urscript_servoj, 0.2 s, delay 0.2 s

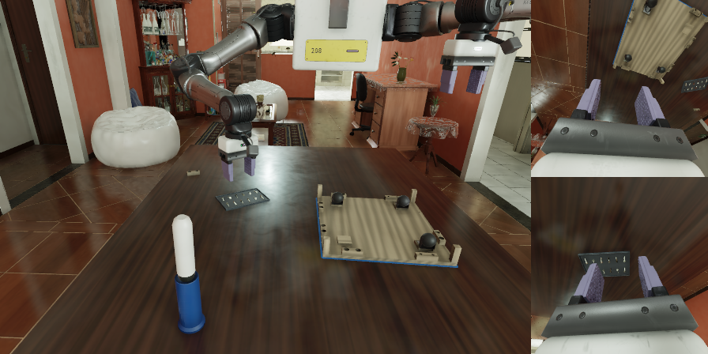R joints 57 40 -77 91 -115 83 3, 530 -228 135, -1 -1 -100, 72 -69 0, 56. L joints 102 61 -103 117 95 -86 -110, 453 298 368, 0 0 -100, 26 -97 0, 55. Torso joints 428. Base. Camera 1315 8 466, -90 -19 -39, -21 98 1
servoj([0.9984, 0.6943, -1.3355, 1.5798, -2.0019, 1.4519, 0.0551]) # right
rq_move(104) # right
servoj([1.7831, 1.0703, -1.7901, 2.0488, 1.6508, -1.5000, -1.9169]) # left
rq_move(105) # left
set_torso([0.428])
set_base([0.000, 0.000, 0.0000])

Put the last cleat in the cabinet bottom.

servoj([0.9985, 0.6925, -1.3361, 1.5789, -2.0020, 1.4531, 0.0558]) # right
servoj([1.7834, 1.0726, -1.7900, 2.0505, 1.6491, -1.4993, -1.9169]) # left
set_base([0.000, 0.000, -0.1297])
